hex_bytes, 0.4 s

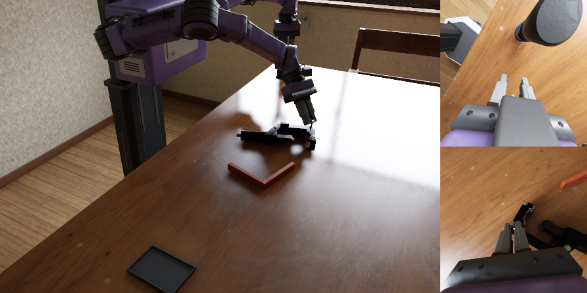R 270 540 1016, 32 77 -54, -87 1 -50, 11. L 248 461 1426, 1 100 1, 100 -1 0, 30. Camera 600, -1 53 85, 100 1 0

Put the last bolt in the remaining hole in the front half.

7FC8217FE800800800E98800800800800800800ACF
